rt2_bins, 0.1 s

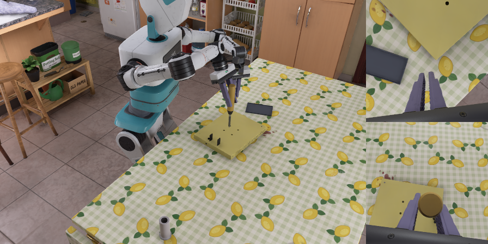R 459 -42 258, 39 -13 -91, -34 -94 -1, 31. L 402 258 105, 0 0 -100, -83 -56 0, 9. Base. Camera 769 -1335 1153, -32 73 -61, 92 39 -2

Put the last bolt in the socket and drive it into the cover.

0 125 128 128 129 129 124 255 128 128 128 128 128 128 236 128 128 128
